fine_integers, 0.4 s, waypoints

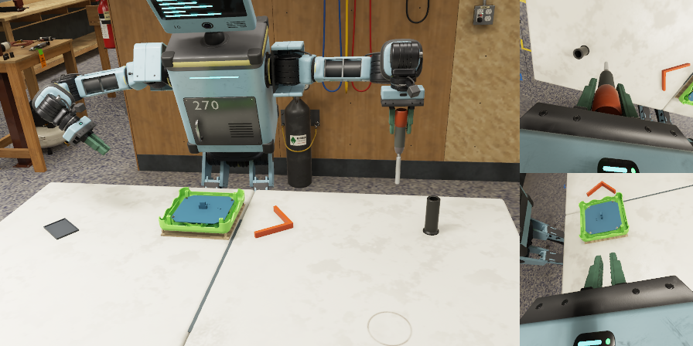R 394 -327 262, 1 73 -68, 100 -1 0, 14. L 432 598 338, 1 0 -100, 1 -100 0, 35. Base. Camera 1838 442 868, -89 -16 -42, -15 99 -7
39438,-32651,26184,-17455,-17354,-7600,1374,43167,59796,33809,31394,91,208,3459,0,0,0

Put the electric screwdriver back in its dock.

39443,-32684,26156,-17449,-17344,-7602,1374,42667,69665,31850,31455,106,241,42,15,3,0
